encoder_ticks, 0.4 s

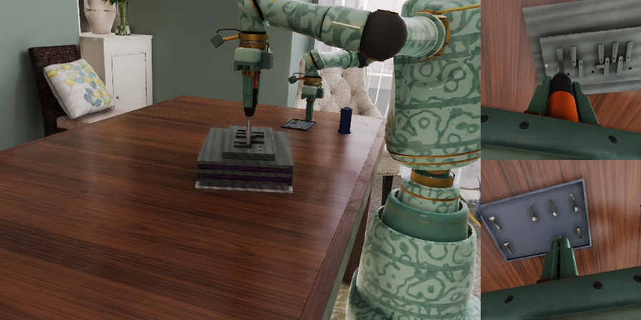R joints 74 46 -78 115 103 -109 104, 447 -188 31, 0 2 -100, -4 -100 -2, 2. L joints 102 81 -81 101 134 -123 62, 450 477 200, 0 0 -100, 0 -100 0, 30. Torso joints 241. Base. Camera 107 1447 391, 33 -89 -31, -93 -36 4
2885,2566,1161,3352,3225,812,3230,2,3213,2971,1123,3194,3574,652,2756,30,241,0,0,2048

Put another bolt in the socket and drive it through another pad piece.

2837,2553,1277,3324,3236,938,2923,0,3207,2971,1122,3195,3564,664,2749,0,241,0,0,2048
